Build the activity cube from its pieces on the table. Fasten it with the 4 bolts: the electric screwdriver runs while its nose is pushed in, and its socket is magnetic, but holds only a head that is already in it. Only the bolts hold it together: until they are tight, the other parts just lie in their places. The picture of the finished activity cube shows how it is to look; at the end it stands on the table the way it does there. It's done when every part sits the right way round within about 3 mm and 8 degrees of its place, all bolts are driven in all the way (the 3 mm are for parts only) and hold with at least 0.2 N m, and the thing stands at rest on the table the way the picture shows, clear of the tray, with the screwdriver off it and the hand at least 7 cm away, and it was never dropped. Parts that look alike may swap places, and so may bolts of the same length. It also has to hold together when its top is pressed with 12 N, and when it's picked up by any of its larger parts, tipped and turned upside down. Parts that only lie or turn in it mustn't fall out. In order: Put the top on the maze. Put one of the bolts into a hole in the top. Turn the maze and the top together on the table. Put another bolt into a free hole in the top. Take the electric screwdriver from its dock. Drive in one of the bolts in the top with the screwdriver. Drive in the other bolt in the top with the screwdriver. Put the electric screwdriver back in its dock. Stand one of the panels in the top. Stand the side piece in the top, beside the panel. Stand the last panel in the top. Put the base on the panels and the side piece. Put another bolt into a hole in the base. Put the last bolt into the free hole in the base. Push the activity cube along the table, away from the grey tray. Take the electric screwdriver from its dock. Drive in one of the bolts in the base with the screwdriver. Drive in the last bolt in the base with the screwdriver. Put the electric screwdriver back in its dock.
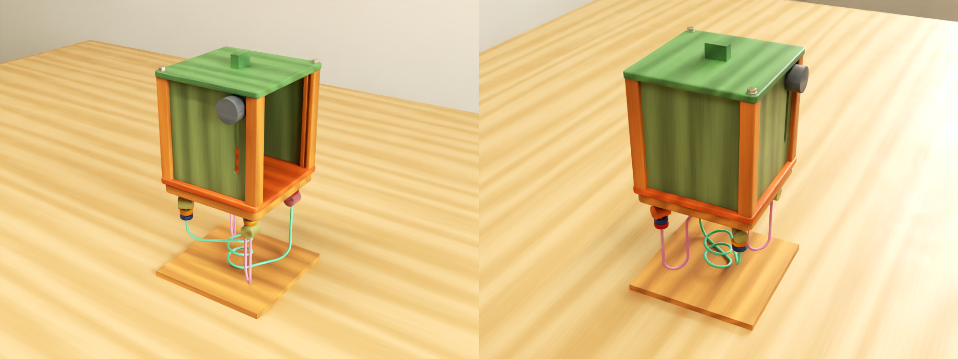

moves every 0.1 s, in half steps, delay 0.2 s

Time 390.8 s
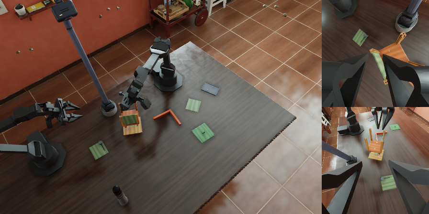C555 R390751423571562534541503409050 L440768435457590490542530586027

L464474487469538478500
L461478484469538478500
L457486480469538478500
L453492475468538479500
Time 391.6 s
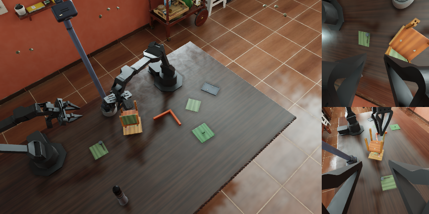C555 R390751423571562534541503409050 L430768431474594478578534553032

R501476498 L437530467471540482497
L434532470471540482500
L433530474472540480500
L431530478472540480500
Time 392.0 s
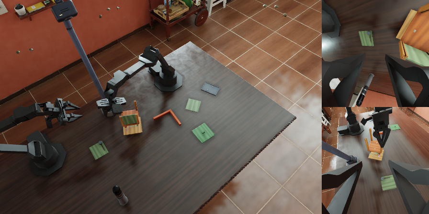C555 R390751423571562534541503409050 L421776425481593470592528529034

L428530481472542480500
L427530482472542480500
L429530484472540480500
L431534483474540481500
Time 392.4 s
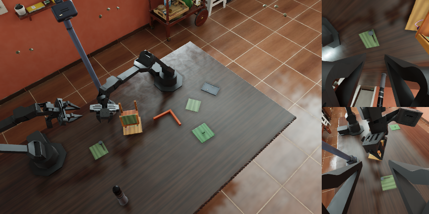C555 R390751423571562534541503409050 L411784422485592463598518504034

L437556485475536483500
L446580485480532484500
L463596488484522487500
L484604495491512492500
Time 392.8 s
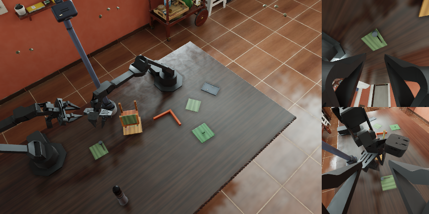C555 R390751423571562534541503409050 L401795419487589456598505482034

L496582499
L501556498
L500526497
hold
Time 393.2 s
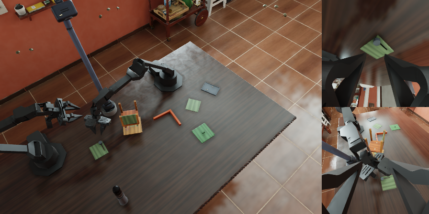C555 R390751423571562534541503409050 L399812419489588453597499475034

hold
hold
hold
hold
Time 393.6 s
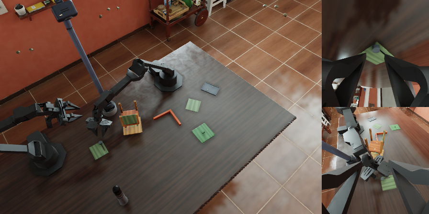C555 R390751423571562534541503409050 L399816419489588453597499475034

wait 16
L498482493496498505500
L497482482497496507500
L497486472495496509500
L496498463
L495506458
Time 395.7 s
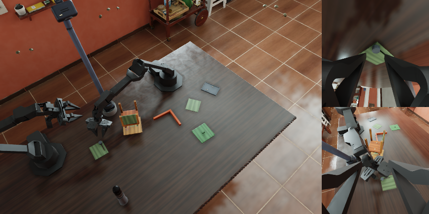C555 R390751423571561534541503409050 L399817418488588453597500475034

L494512462
L492508468
L489498476
L488490480
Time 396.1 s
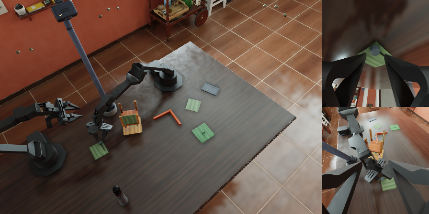C555 R390751423571561534541503409050 L399823414488587453597501477034

hold
L493478487495502503500
hold
L494472488
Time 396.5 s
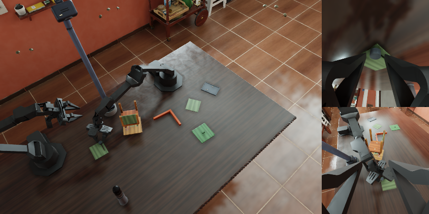C555 R390751423571561534541503409050 L398825413488587453597501477034

hold
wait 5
L496472489495500506466
hold
hold
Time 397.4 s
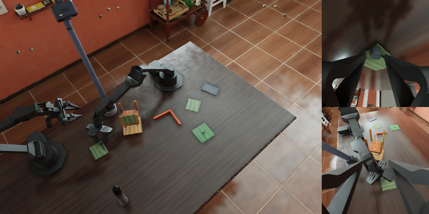C555 R390751423571561534541503409050 L398825413488587453597501476034

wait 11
L499466492495500503500
L497440495492502504500
L493412497491502505500
L494388498
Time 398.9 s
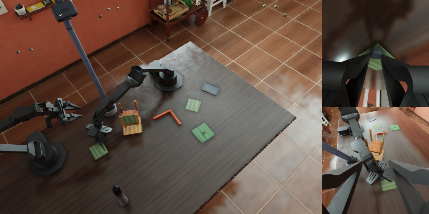C555 R390751423571561534541503409050 L397825413487587453597501476020

L491370498
L487370497
L487384497
L487404497
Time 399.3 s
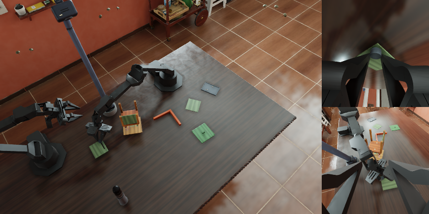C555 R390751423571561534541503409050 L398818413488587453597500476020

hold
hold
L487430497
hold
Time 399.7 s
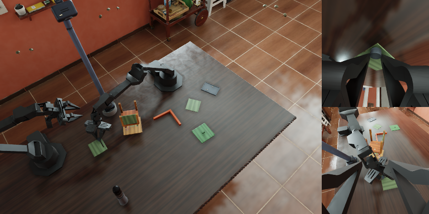C555 R390751423571561534541503409050 L398814413488587453597500476020

hold
hold
hold
hold
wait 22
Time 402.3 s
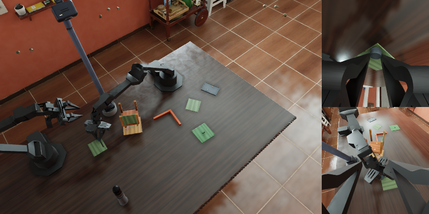C555 R390750423571561534541503409050 L398814413488587453597500476020

hold
hold
hold
hold
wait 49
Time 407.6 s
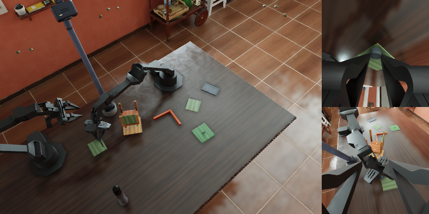C555 R390750423572561534541503409050 L398813413488587452597500476020

hold
hold
hold
hold
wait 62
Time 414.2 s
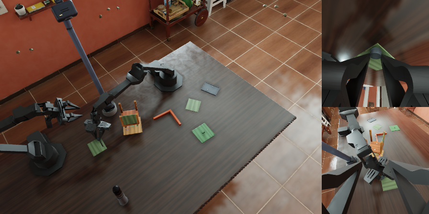C555 R390750423572561534541503409050 L398813413488587452597500476020

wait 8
L491444495
L501442486490496510500
L515436471487488513500
L530422453481478518500
L543402437474472526500
L550382425469468529500
L551370423465466534500
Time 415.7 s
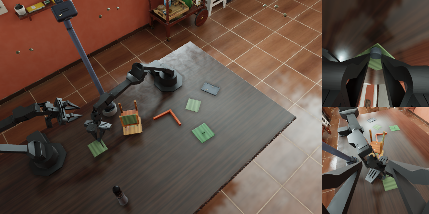C555 R390750423572561534541503409050 L400812410488585449598503482020

L552364429464468535500
L551364436463470537500
L552360442464472538500
L554358446464474538500
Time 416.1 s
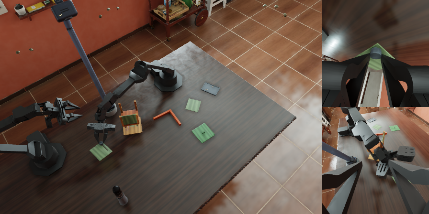C555 R390750423572561534541503409050 L408799399487574434598518501020

L559356450465476541500
L562354455465478541500
L563352461463480542500
L560350466463482542500
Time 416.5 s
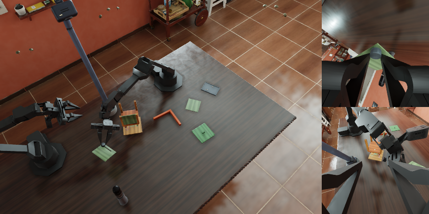C555 R390750423572561534541503409050 L416786391484560422592538511020

L558350472464486545500
L555352480465488546500
L558352485467492548500
L560354492467494548500
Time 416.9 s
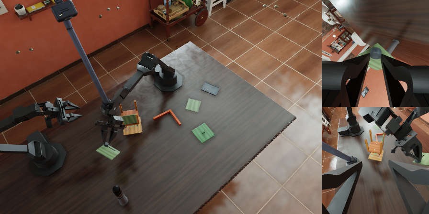C555 R390750423572561534541503409050 L424772385481544412580559512020

L560354499470498547500
L559354506470500547500
L557358518472504547500
L556360527474508548500
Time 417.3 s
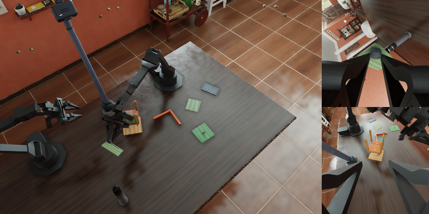C555 R390750423572561534541503409050 L432758384475528407563578506020

L553368540477514548500
L549372547481518549500
L546382558485520547500
L541392567491524547500
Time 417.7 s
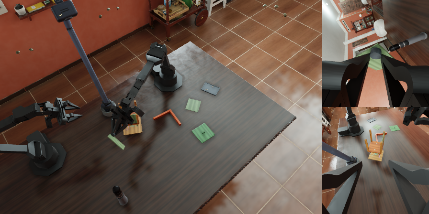C555 R390750423572561534541503409050 L439744387465513407540591497020

L535404577499526546500
L530418583503528541500
L528432589509530533500
L526446593513532531500
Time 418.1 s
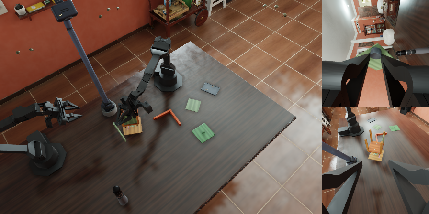C555 R390750423572561534541503409050 L444736394453504412517598495020

L525458597519530528500
L525470600523530526500
L524480601525528523500
L524488601529526521500
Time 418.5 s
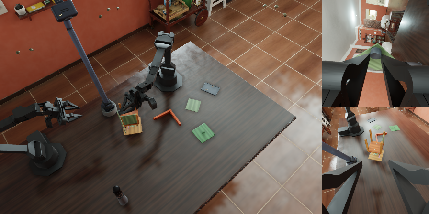C555 R390750423572561534541503409050 L447732409437505422498600508020

L525496600533524519500
L525504600536522516500
L525512600538520513500
L525518600540516511500
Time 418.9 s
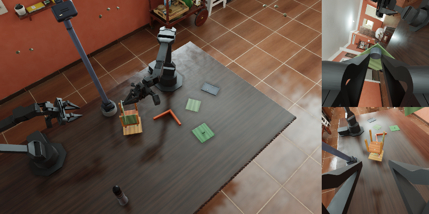C555 R390750423572561534541503409050 L450735423426512434489595530020

L523522596542514508500
L523522593542512505500
L521524589542510505500
L520522583539508503500
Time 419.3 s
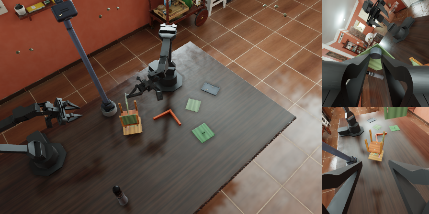C555 R390750423572561534541503409050 L453741437420524445488583554020

L516518569532506502500
L512512556523504500500
L509508543517502501500
L509508533514502501500
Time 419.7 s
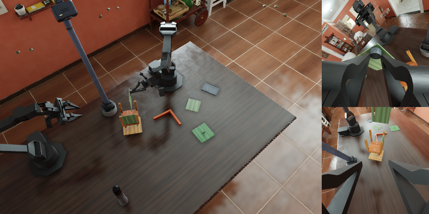C555 R390750423572561534541503409050 L455747447418533454489571570020

L510516523510500500500
L510526513507500501500
L512528504504500501500
L513524497
